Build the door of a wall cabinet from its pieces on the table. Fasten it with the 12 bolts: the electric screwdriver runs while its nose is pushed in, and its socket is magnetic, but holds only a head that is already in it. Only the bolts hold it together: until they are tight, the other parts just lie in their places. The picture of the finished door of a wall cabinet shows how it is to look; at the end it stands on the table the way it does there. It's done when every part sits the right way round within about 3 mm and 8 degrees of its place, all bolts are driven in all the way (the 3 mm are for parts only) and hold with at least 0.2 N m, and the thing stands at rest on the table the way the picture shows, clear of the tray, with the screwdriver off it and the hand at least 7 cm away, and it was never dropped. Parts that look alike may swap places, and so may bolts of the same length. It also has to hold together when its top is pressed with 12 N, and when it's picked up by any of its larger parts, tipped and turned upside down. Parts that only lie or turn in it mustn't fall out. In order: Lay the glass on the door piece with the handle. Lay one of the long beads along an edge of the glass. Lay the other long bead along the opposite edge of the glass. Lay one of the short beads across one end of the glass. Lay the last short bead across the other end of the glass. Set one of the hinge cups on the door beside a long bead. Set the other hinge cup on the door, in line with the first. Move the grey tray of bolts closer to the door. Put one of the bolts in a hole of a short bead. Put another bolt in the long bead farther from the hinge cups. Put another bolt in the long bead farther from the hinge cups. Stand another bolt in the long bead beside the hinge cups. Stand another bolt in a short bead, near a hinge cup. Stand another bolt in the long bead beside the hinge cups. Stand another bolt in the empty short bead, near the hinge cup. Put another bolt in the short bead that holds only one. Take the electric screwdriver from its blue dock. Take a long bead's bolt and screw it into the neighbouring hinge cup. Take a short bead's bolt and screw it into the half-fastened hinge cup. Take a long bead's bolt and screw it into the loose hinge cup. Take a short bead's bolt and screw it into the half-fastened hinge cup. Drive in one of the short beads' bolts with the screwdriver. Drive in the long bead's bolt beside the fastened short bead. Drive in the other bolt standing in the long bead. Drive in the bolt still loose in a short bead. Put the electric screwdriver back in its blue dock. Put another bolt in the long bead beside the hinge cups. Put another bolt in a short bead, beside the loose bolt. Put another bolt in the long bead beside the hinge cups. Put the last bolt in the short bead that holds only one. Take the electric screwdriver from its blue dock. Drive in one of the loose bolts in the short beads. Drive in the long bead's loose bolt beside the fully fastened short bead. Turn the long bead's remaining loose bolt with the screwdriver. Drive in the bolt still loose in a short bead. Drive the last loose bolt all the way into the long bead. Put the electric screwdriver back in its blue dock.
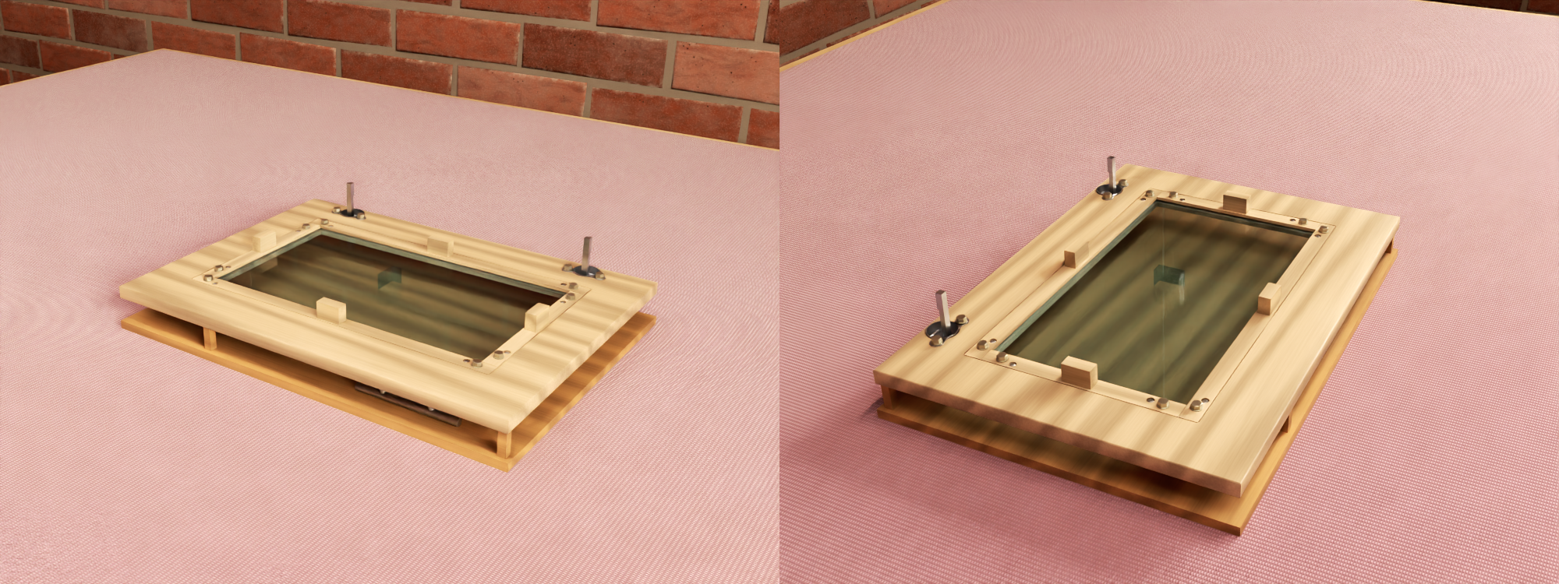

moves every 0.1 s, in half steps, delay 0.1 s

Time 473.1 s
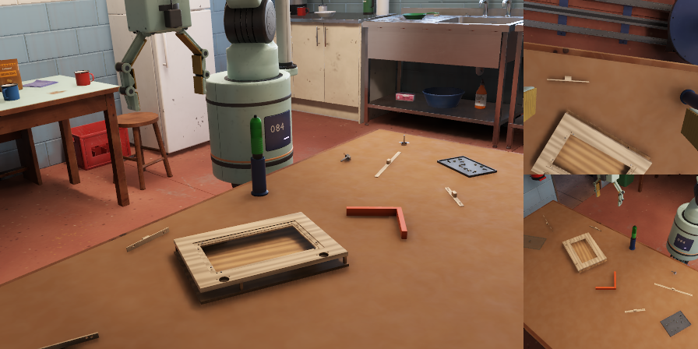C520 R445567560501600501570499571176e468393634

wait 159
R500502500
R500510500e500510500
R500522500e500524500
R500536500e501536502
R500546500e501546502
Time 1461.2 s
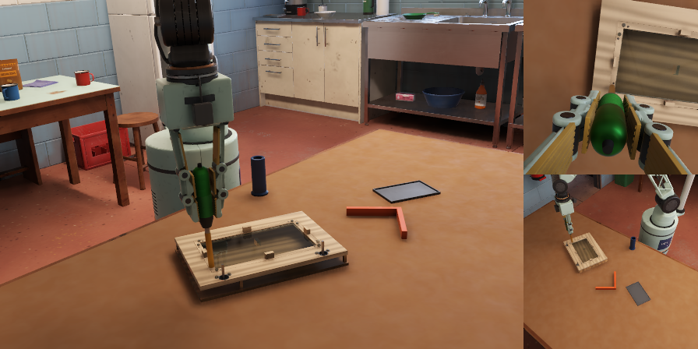C520 R469601486501600499594500535031e458439577

R501498496
R499496496
R498496499
hold
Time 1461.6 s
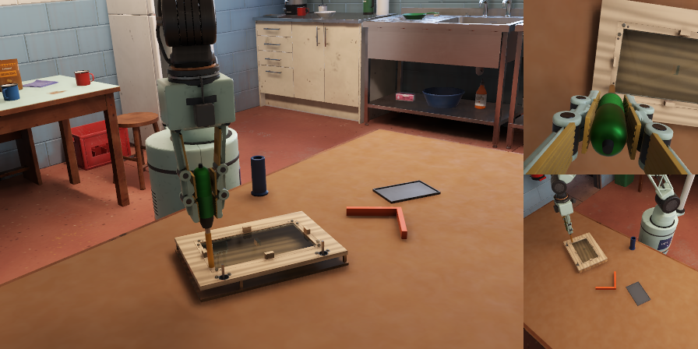C520 R469601485500600500593500536031e458440576

R500494500
hold
hold
hold
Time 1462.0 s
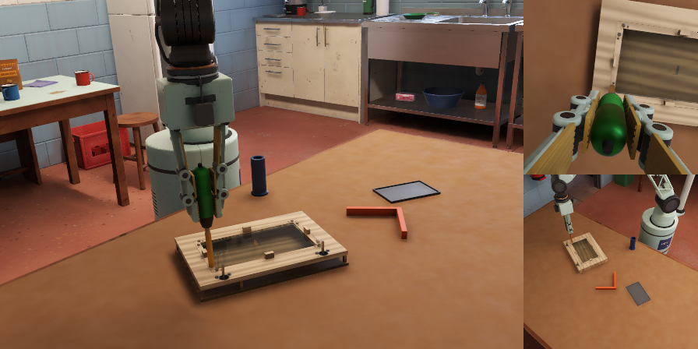C520 R469600485500600500594500535031e458440576

hold
hold
hold
hold
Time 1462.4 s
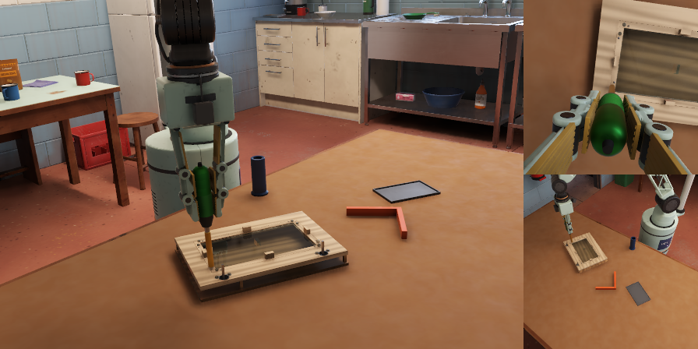C520 R469600485500600499594500535031e458439576

R500496500
R501492502
R501478496502500499500
R499462484508500500500
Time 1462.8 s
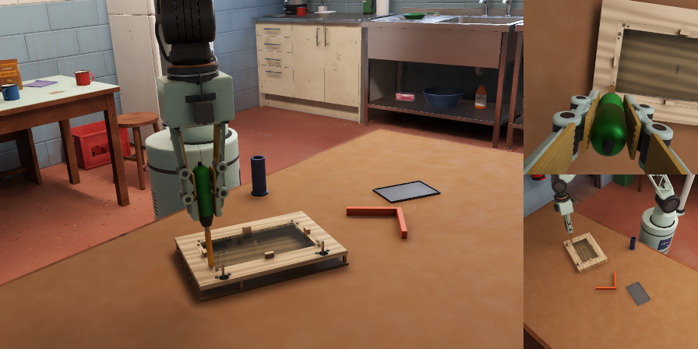C520 R469599485500600499594500535031e458439577

R500456465517500501500
R503464445525500501500
R504492436529500500500
R505524438529500500500
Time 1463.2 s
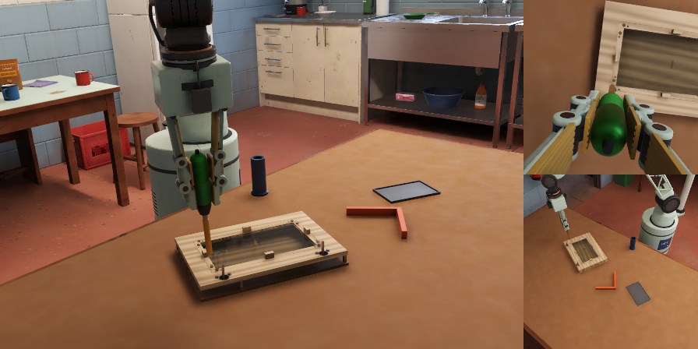C520 R469591478500600510594497535031e458444570

R503542453521500500500
R502538472511500501500
R501524489502500499500
hold
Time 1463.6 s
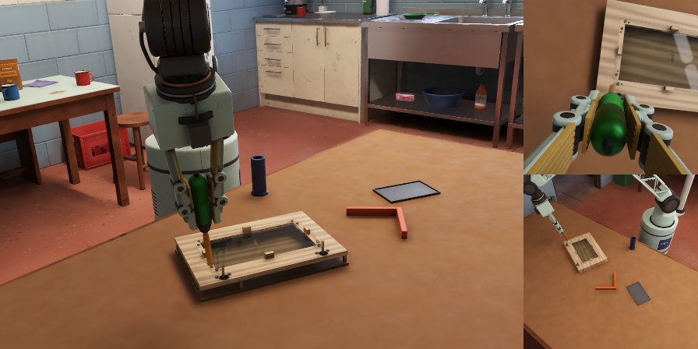C520 R470598468500596527594491534031e459462550

hold
hold
hold
hold
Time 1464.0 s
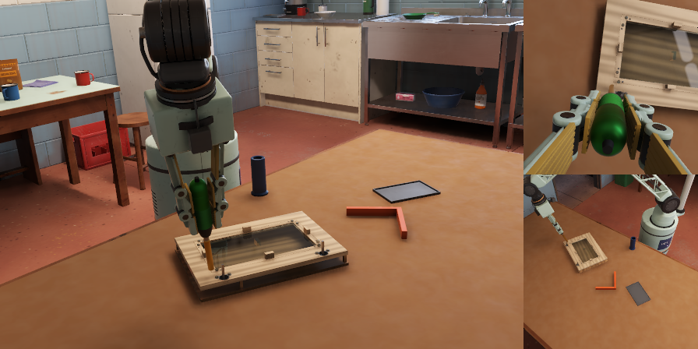C520 R470598468500596526594491534031e459461551

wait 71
R501498504
R504500507
R508500512
R510500514
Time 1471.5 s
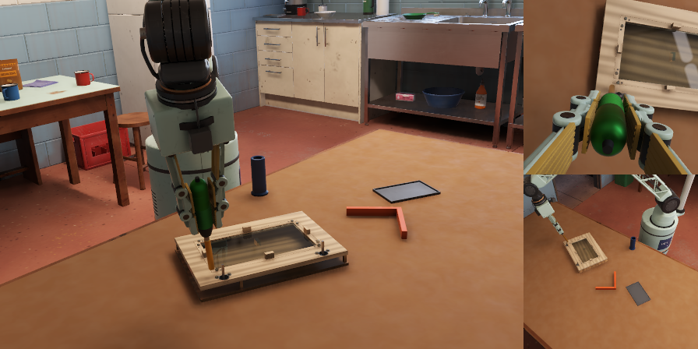C520 R470598469500596527594491534031e459461551

R510500512
R507502510
R502504508
R499504504
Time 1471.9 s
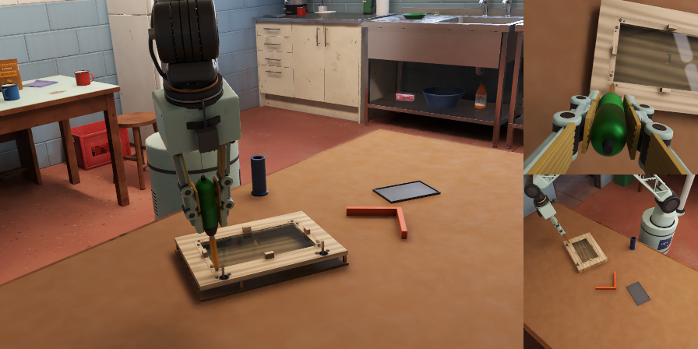C520 R472599471500596526594491534031e461459552

R498504501
R500502500
R501502502
R501502502
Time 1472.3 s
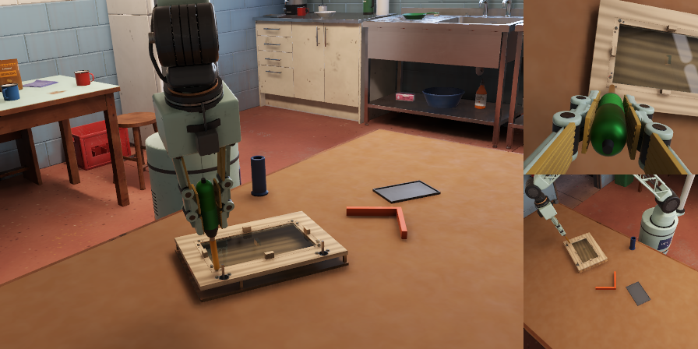C520 R472601472500596527594491534031e461460552

hold
hold
hold
hold
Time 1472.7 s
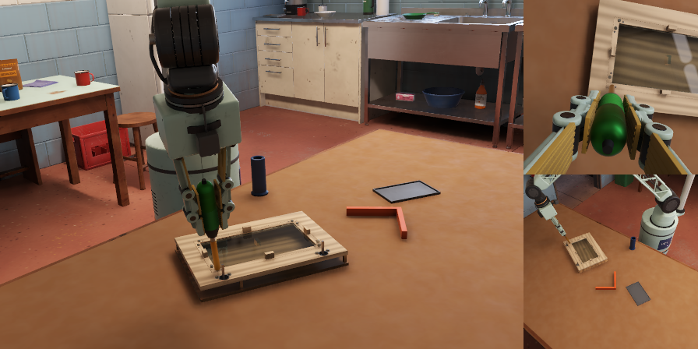C520 R472601472500596527594490534031e461460552

hold
hold
hold
hold
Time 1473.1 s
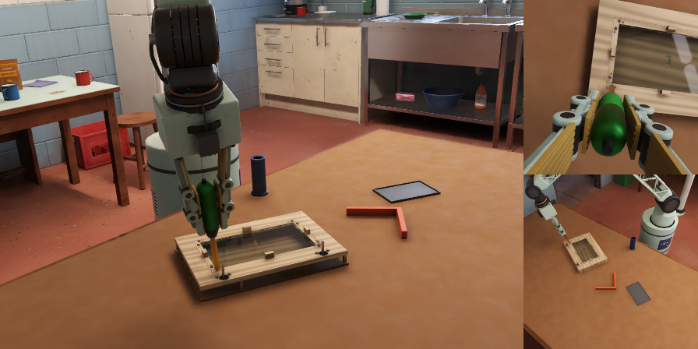C520 R472601472500596527594490534031e461460552

R499502498
hold
R499502496
hold
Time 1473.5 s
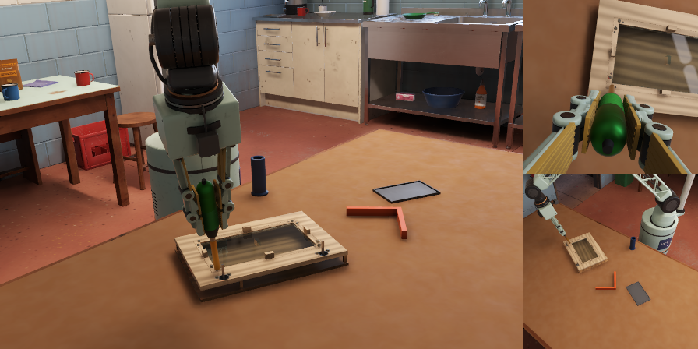C520 R472601472500596527594490534031e461460552

R500502500498500501500
R501502502
R500502506
hold
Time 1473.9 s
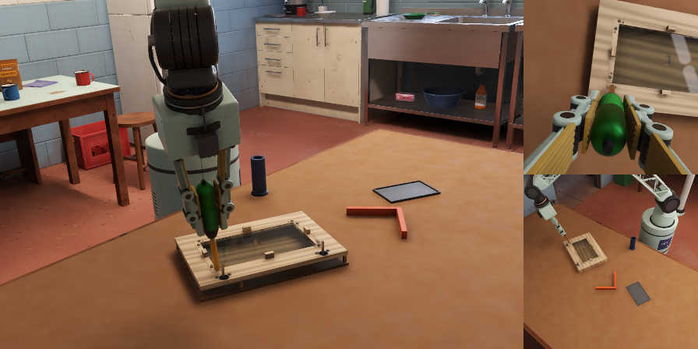C520 R472601472500596528594490534031e461461551

hold
R501500502
hold
hold
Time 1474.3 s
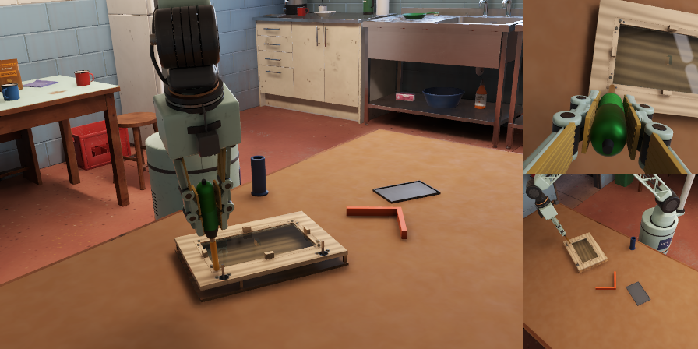C520 R472601472500596526594491534031e461459553

hold
hold
R500500508496500499500
R501498516487500500500
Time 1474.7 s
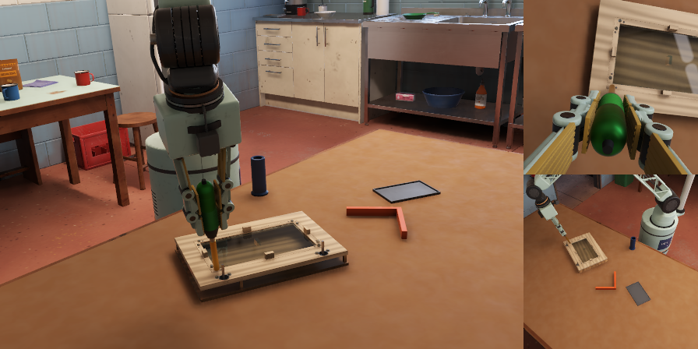C520 R472601473500597525594491534031e461458554

R500496527481500499500
R501496531479500500500
R499496532479500500500
R498496528481500499500
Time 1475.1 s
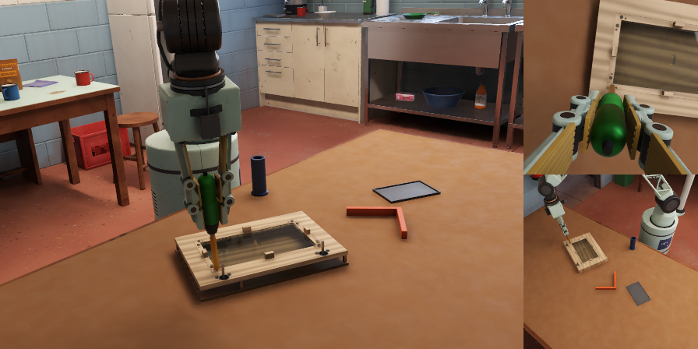C520 R472600478500600509594497535031e460449564

R497500520487500500500
R499504511494500500500
R501508504
R501510502
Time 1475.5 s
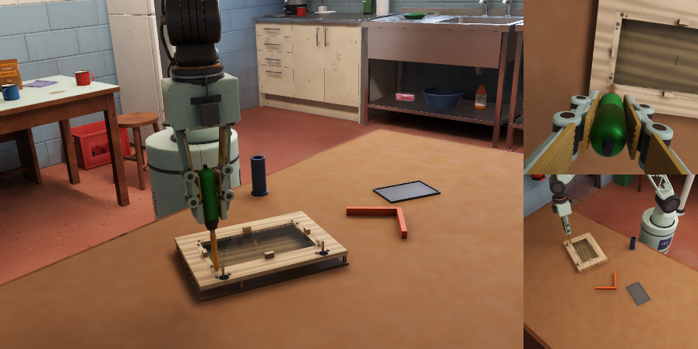C520 R472600482501600499594500535031e459441574

R502510499
R500510500
R501508502
R501508502
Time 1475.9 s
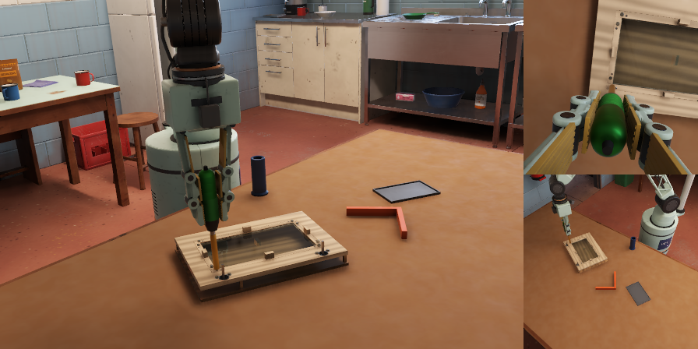C520 R472601482501600499594500535031e460441574

hold
hold
hold
hold
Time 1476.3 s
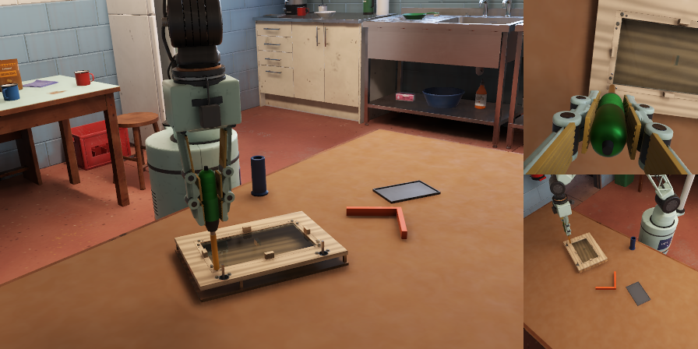C520 R472601482500600499594500535031e460441574

hold
R500508500
hold
R500510500
